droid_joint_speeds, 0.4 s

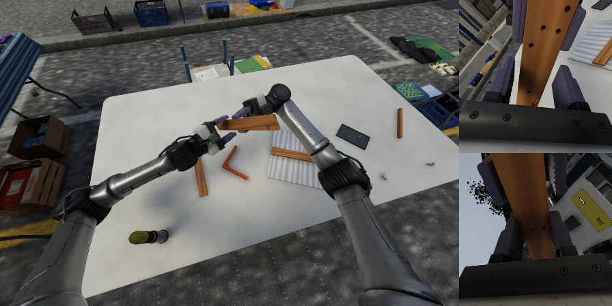R joints 61 19 -52 67 147 -95 56, 531 -35 299, -66 75 4, -55 -44 -72, 38. L joints 49 35 -62 116 12 -26 1, 545 9 261, 65 -76 -5, -56 -43 -71, 52. Torso joints 305. Base. Head 0 62. Camera 224 0 676, 47 0 -88, 0 -100 0

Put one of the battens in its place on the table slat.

[0.03, 0.06, -0.03, 0.02, -0.07, -0.04, 0.01, 1.00, -0.05, 0.24, 0.04, 0.23, 0.10, -0.03, 0.06, 0.45, 0.000, 0.000, 0.000, 0.000, 0.00, 0.00]
